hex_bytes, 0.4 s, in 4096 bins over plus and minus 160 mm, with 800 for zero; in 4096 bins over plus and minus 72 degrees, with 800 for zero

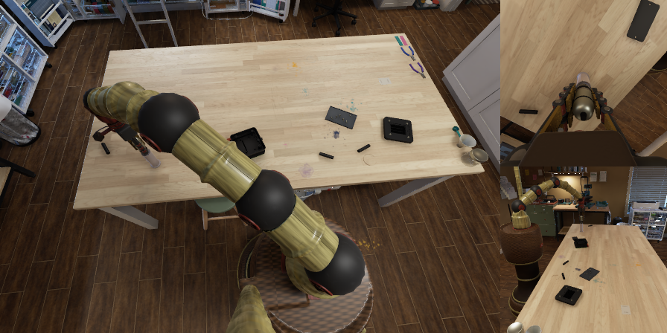R -445 811 457, 1 100 0, 69 -1 -72, 32. Base. Camera 968, 1 91 42, 100 -1 0

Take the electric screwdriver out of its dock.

7FF7FB69F800800800FFF800800800
